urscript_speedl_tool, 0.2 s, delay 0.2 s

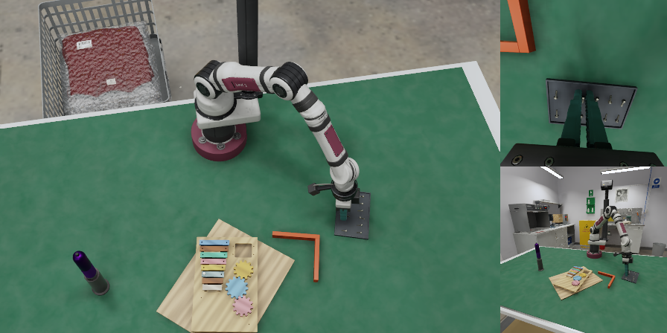R 255 1488 703, 12 99 -2, 14 0 99, 6. Camera 1504, -1 87 50, 100 1 0

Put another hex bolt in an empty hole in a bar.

speedl(in_tool([0.021, -0.021, -0.074, 0.04, 0.15, -0.07]), a=5)
rq_move(254)
